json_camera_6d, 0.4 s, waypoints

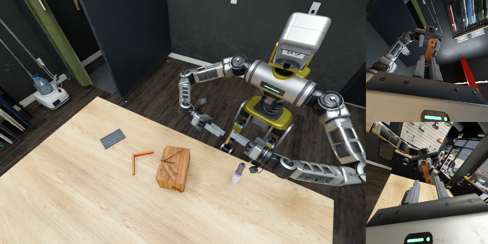R 159 47 764, 72 53 -46, -56 4 -83, 37. L 211 54 729, -72 -53 45, -55 5 -83, 13. Base. Camera 1000, -3 -62 -78
{"right": {"position": [0.159, 0.047, 0.764], "rotation": [0.418, -0.850, -0.322, -0.558, 0.040, -0.829], "gripper": 0.037}, "left": {"position": [0.211, 0.054, 0.729], "rotation": [-0.419, 0.847, 0.326, -0.553, 0.046, -0.832], "gripper": 0.013}, "base": [0.000, 0.000, 0.000]}

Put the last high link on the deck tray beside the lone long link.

{"right": {"position": [0.186, 0.062, 0.747], "rotation": [0.427, -0.849, -0.311, -0.550, 0.030, -0.835], "gripper": 0.030}, "left": {"position": [0.211, 0.054, 0.729], "rotation": [-0.419, 0.847, 0.327, -0.553, 0.047, -0.832], "gripper": 0.000}, "base": [0.000, 0.000, 0.000]}
